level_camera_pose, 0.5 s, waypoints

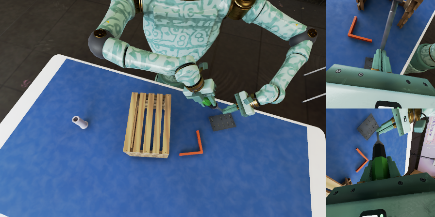R 201 582 279, 57 79 -21, 77 -61 -18, 34. L 328 722 302, -69 72 -9, -13 -1 99, 2. Base. Camera 910, 2 92 40, 100 -2 0
R550645320557579479577439482034 L582680325431572491487499599002 B500500500

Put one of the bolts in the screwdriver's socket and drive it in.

R550645319565573479576436514024 L582680325431572491487499599000
